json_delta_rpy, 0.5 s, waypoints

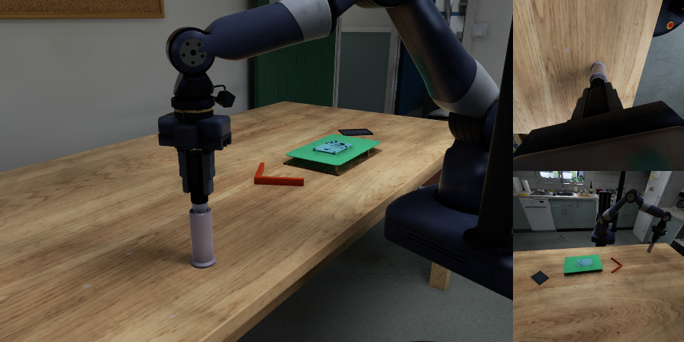R 251 548 149, 0 0 -100, -79 -61 0, 28. Base. Camera -386 862 417, 78 -53 -33, -57 -82 -1

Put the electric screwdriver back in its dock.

{"arm": {"position": {"x": 2.4, "y": -5.9, "z": -0.4}, "rotation": {"roll": 0.1, "pitch": 0.0, "yaw": 0.0}, "grip": 0.00}, "base": {"forward": -0.1, "left": 0.1, "turn_left": 0.0}}
